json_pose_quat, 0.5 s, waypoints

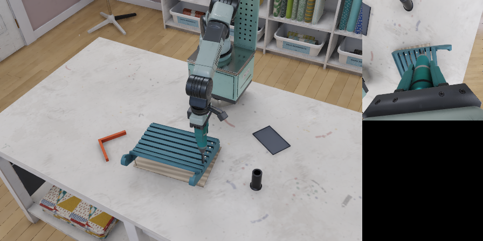R 504 178 259, 0 0 -100, 99 14 0, 38. Camera 1338 677 1272, -59 -41 -69, -51 85 -7
{"arm": {"position": [0.504, 0.178, 0.259], "rotation": [0.001, -0.655, -0.755, 0.000], "gripper": 0.038}}

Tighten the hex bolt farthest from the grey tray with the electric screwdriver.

{"arm": {"position": [0.504, 0.178, 0.255], "rotation": [0.001, -0.653, -0.757, 0.002], "gripper": 0.028}}
